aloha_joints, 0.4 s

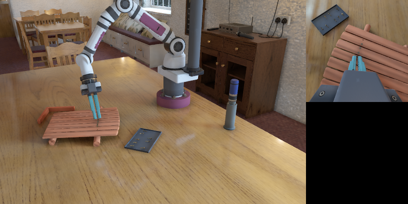R joints 8 45 101 29 53 -141, 413 60 51, 2 49 -87, 100 -9 -3, 6. Camera 664 1038 550, -43 -81 -41, -88 47 -1
[0.145, 0.791, 1.767, 0.506, 0.932, -2.453, 0.08]

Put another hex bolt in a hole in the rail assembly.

[0.145, 0.796, 1.768, 0.511, 0.927, -2.456, 0.00]
